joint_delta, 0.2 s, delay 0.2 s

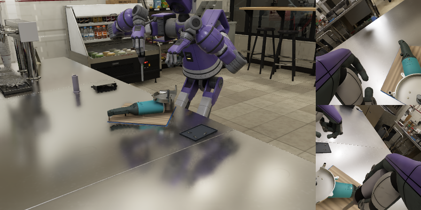R joints 116 30 -65 113 68 -86 49, 501 9 309, 1 4 -100, 87 50 3, 29, tips 16 23 125, 24 67 125, 6 67 125, -10 43 55. L joints 76 47 -20 120 55 -102 29, 511 230 257, 0 -1 -100, -98 18 0, 7, tips 17 -31 106, 18 -63 108, 6 -44 74, -10 -40 66. Torso joints 389. Base. Camera 1621 1036 572, -72 -60 -34, -63 78 -2

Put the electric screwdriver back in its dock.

R498597514459512507444485t503530490i498484495m500488496r500500500 L504500500501501497501501t500500500i500500500m500500499r500500500 T499 B500500500
